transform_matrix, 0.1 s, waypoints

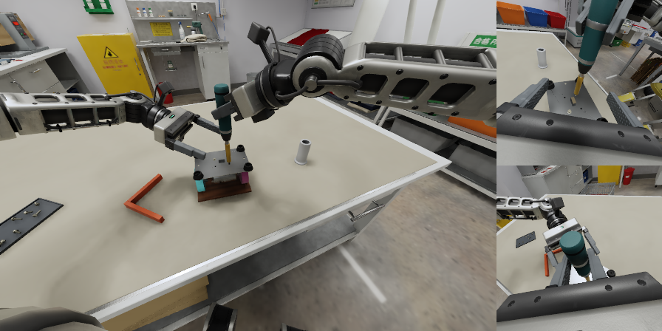R 461 153 257, 30 81 -50, 94 -34 0, 31. L 461 200 169, 0 -94 -34, -100 0 0, 110. Base. Head 13 42. Camera 122 19 413, 73 17 -67, 22 -98 0
right matrix: 0.172 0.939 0.297 0.461 0.471 -0.343 0.813 0.153 0.865 0.000 -0.502 0.257; gripper: 0.031
left matrix: 0.001 -1.000 0.003 0.461 -0.342 -0.003 -0.940 0.200 0.940 0.000 -0.342 0.169; gripper: 0.110
base: 0.000 0.000 0.000
head: 0.224 0.729

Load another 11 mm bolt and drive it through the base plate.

right matrix: 0.178 0.937 0.302 0.460 0.470 -0.350 0.810 0.153 0.865 -0.002 -0.502 0.259; gripper: 0.021
left matrix: -0.004 -1.000 -0.001 0.461 -0.334 0.002 -0.943 0.200 0.943 -0.003 -0.334 0.169
head: 0.222 0.729
